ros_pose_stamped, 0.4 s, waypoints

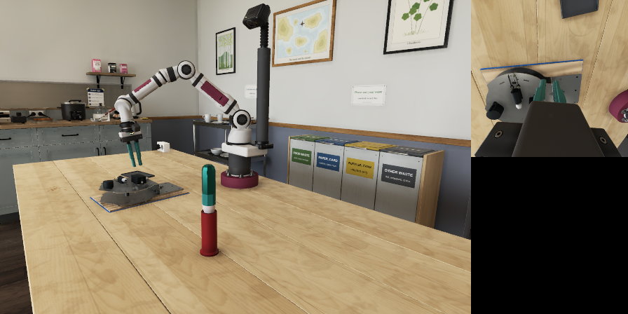R 398 -184 112, -14 5 -99, -99 7 14, 14. Camera 809 1027 377, -60 -78 -19, -80 61 1
pose: {position: {x: 0.3982, y: -0.1844, z: 0.1119}, orientation: {x: 0.680, y: -0.729, z: -0.066, w: 0.035}}
gripper: {position: 0.0141}

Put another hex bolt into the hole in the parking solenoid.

pose: {position: {x: 0.3644, y: -0.2762, z: 0.1022}, orientation: {x: 0.847, y: -0.527, z: -0.060, w: 0.017}}
